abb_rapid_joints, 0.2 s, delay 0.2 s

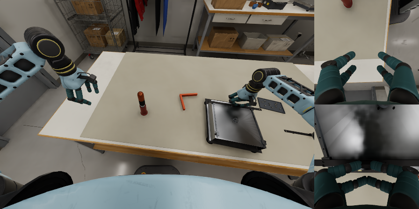R joints 64 66 -73 71 81 -80 -74, 495 -488 79, -1 -2 -100, 21 98 -2, 12, tips 19 -15 108, 19 13 107, -19 5 107, -19 -5 107. L joints 72 69 -58 115 90 -106 33, 422 302 251, 0 1 -100, -98 18 0, 50, tips 19 33 131, 19 -33 131, -19 -33 131, -19 33 131. Torso joints 682. Base. Head 0 55. Camera 125 -1 611, 57 0 -82, 0 -100 0
T_ROB_R: MoveAbsJ [64.1,66.2,-73.4,71.0,81.4,-80.3,-73.7], vmax, fine, tool0;
T_ROB_R: g_MoveTo 11.6;
T_ROB_R: Set_thumb [18.6,-14.7,108.0];
T_ROB_R: Set_index [18.6,13.1,107.1];
T_ROB_R: Set_middle [-18.6,5.3,107.2];
T_ROB_R: Set_ring [-18.6,-4.8,107.5];
T_ROB_L: MoveAbsJ [71.9,69.1,-58.0,114.6,90.3,-106.2,33.4], vmax, fine, tool0;
T_ROB_L: g_MoveTo 49.8;
T_ROB_L: Set_thumb [18.5,33.0,131.2];
T_ROB_L: Set_index [18.6,-33.0,131.4];
T_ROB_L: Set_middle [-18.6,-33.3,131.2];
T_ROB_L: Set_ring [-18.6,33.3,130.8];
Set_torso [681.6];
Set_base [0.0,0.0,0.0];
Set_head [0.0,55.1];

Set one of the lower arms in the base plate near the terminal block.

T_ROB_R: MoveAbsJ [64.0,66.5,-73.4,72.1,81.4,-80.3,-72.9], vmax, fine, tool0;
T_ROB_R: g_MoveTo 0.0;
T_ROB_R: Set_thumb [18.5,-7.7,103.6];
T_ROB_R: Set_index [18.6,2.0,99.0];
T_ROB_R: Set_middle [-18.6,-5.4,97.7];
T_ROB_R: Set_ring [-18.6,5.8,97.9];
T_ROB_L: MoveAbsJ [71.8,69.2,-57.9,114.7,90.3,-106.2,33.4], vmax, fine, tool0;
T_ROB_L: g_MoveTo 50.2;
T_ROB_L: Set_thumb [18.3,33.4,131.0];
T_ROB_L: Set_index [18.6,-33.2,131.4];
T_ROB_L: Set_middle [-18.6,-33.5,131.4];
T_ROB_L: Set_ring [-18.6,33.1,131.2];
Set_base [0.0,0.2,0.0];
